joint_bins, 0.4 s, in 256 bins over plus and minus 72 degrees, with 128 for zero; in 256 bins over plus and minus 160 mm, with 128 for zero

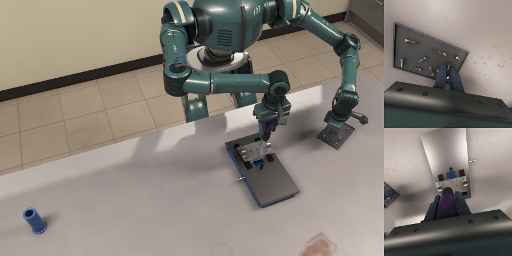R joints 93 20 -91 89 -87 90 -112, 473 -46 194, 0 0 -100, 1 -100 0, 35. L joints 50 48 -62 93 -116 87 73, 468 273 15, 0 -1 -100, 56 -83 1, 11. Torso joints 367. Base. Camera 1119 -560 1091, -62 23 -75, 35 94 0

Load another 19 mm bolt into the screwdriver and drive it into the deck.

128 128 128 128 128 128 128 0 128 128 128 127 128 128 128 0 128 128 128 128
